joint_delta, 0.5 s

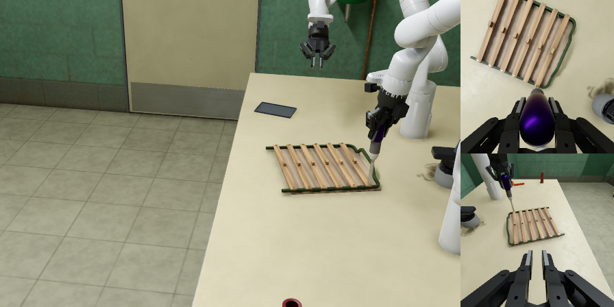R joints -65 43 -48 99 -22 73 121, 437 -338 249, 0 83 -56, 100 0 0, 15. L joints -26 11 -80 128 17 39 -12, 265 97 203, 13 -17 -98, -80 -60 0, 37. Camera 543 1535 884, 9 -87 -48, -99 -12 3

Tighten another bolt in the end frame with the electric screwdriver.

L517505519513511483491463
